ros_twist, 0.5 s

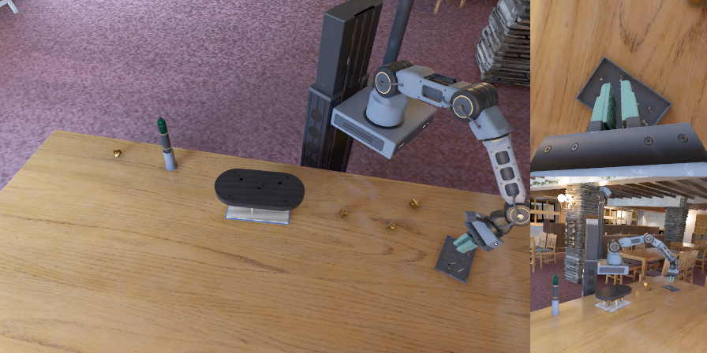R 542 -251 74, -34 -52 -78, -84 54 1, 11. Base. Camera 581 -1153 1088, -48 48 -73, 69 72 1

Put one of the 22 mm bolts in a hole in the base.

twist: {linear: {x: 0.003, y: 0.002, z: -0.029}, angular: {x: 0.00, y: -0.02, z: -0.03}}
gripper: {position: 0.011}
cmd_vel: {linear: {x: 0.000, y: 0.000}, angular: {z: 0.000}}
